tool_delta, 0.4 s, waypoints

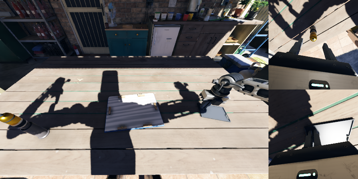R 423 470 298, 0 100 0, 99 0 -15, 6. L -457 244 145, 0 100 0, 71 0 -70, 68. Base. Head 1 47. Camera 485, 0 73 68, 100 0 0

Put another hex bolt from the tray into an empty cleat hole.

R499493470500500496494 L500500500 E500500
